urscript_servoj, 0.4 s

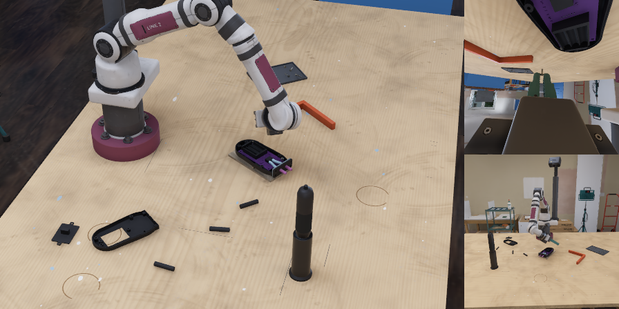R joints 14 55 93 11 94 -4, 338 74 82, -36 73 -57, -89 -45 -1, 6. Camera 686 -1460 1160, -21 77 -60, 96 26 -1
servoj([0.2414, 0.9516, 1.6148, 0.1986, 1.6475, -0.0701])
rq_move(236)

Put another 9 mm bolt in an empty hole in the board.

servoj([0.5003, 0.9684, 1.7640, 0.4776, 1.5730, -0.1126])
rq_move(255)
